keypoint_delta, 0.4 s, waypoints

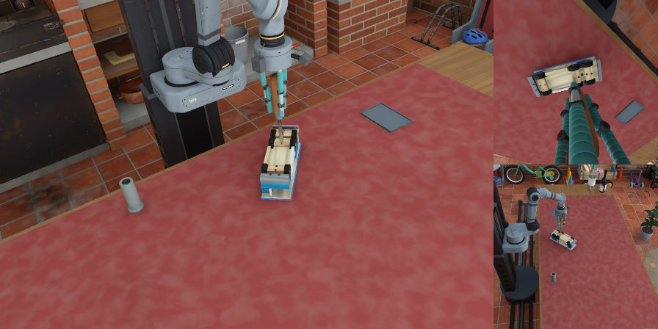R 1 701 1103, -1 100 -1, -30 1 95, 32. Base. Camera 906, -8 63 77, 99 13 0

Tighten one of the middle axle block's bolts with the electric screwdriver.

R500504500492500530512500470 B500500500
